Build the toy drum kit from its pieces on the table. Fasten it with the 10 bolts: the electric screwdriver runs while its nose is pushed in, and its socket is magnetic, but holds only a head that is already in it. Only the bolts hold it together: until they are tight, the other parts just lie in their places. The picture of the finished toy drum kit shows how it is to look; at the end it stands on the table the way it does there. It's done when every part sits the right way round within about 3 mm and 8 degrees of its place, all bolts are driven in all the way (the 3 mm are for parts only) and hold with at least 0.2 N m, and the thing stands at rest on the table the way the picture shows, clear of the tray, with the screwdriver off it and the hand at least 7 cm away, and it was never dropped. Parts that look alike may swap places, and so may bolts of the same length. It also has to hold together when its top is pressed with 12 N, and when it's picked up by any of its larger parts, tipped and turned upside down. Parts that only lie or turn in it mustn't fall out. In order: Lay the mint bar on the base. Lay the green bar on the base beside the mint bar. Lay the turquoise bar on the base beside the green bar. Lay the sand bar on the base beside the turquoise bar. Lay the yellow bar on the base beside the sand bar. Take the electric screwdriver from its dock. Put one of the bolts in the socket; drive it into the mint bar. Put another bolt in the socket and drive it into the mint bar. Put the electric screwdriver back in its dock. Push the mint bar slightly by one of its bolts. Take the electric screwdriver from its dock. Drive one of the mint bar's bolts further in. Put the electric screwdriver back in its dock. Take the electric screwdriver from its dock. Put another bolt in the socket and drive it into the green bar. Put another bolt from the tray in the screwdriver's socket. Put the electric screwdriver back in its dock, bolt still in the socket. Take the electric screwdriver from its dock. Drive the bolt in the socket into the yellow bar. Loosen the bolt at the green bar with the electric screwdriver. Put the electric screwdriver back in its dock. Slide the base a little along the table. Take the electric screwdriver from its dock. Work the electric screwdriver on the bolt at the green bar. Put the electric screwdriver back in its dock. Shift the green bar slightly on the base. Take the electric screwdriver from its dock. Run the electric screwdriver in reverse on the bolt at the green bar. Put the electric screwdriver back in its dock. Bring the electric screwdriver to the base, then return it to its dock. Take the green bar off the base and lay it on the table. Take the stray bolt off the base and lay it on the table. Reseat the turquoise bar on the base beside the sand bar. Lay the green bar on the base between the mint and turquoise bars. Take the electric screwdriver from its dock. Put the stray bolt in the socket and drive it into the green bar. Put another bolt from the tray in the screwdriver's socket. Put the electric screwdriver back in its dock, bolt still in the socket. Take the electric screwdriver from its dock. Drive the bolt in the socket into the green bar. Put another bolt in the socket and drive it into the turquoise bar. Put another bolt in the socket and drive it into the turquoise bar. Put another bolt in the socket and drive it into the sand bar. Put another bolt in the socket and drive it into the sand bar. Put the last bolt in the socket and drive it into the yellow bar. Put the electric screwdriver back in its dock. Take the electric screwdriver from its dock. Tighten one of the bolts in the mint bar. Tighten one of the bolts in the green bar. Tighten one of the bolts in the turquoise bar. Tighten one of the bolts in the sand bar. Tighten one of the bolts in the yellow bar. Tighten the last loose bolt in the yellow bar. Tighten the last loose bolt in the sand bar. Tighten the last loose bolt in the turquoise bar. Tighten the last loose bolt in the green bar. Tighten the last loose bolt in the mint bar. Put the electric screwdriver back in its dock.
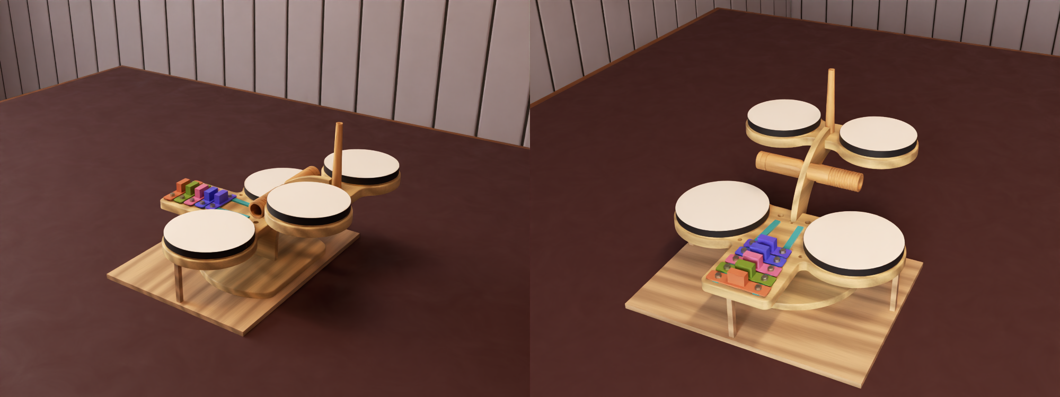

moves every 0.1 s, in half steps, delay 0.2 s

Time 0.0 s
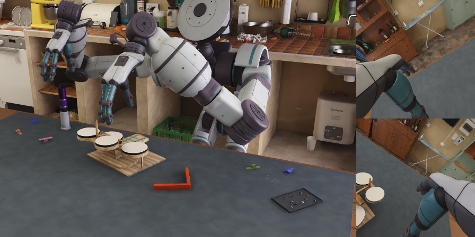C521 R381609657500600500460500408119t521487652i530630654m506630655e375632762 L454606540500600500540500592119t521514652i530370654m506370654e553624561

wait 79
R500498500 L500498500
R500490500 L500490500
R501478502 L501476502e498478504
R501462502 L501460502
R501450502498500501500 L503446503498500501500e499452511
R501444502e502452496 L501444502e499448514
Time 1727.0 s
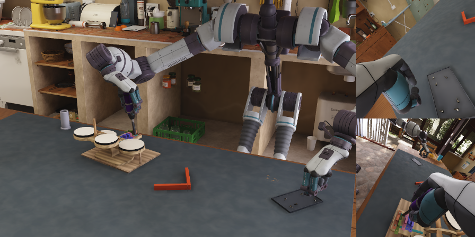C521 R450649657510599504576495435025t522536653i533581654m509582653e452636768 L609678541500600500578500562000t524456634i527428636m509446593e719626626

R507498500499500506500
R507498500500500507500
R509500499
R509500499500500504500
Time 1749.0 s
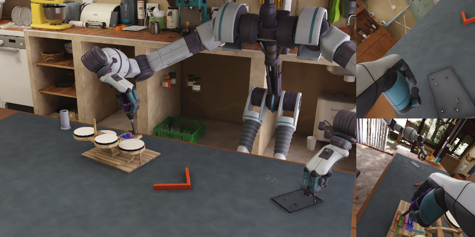C521 R447649657520598503575487435025t523536652i533581654m509582653e451634768 L609678541500600500578500563000t524456634i527428636m509446593e719626626

R500500500500500500500
hold
hold
hold
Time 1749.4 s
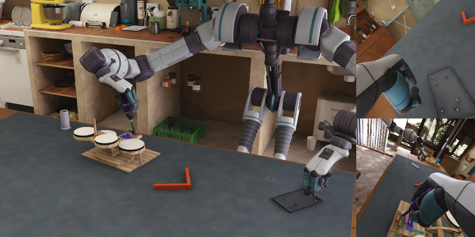C521 R447649657520598503575487435025t523536652i533581654m509582653e451635767 L609678541500600500578500562000t524456634i527428636m509446593e719626626

hold
Re509518492
hold
hold
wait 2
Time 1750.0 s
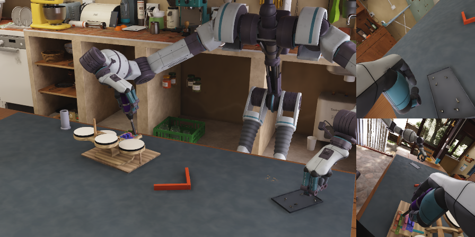C521 R447649657520598503575487435025t523536652i533581654m509582653e452637766 L609678541500600500578500562000t524456634i527428636m509446593e719626626

hold
Rt501527491
hold
hold
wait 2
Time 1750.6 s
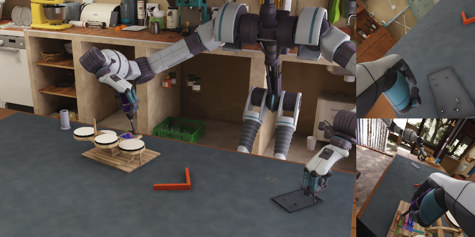C521 R447649657520598503575487435025t523536652i533581654m509582653e452637766 L609678541500600500578500562000t524456634i527428636m509446593e719626626

hold
R500498500500504500500
R500498500501510502500
R500498500500504500500
R500498500497492499500
R499496498498494501500
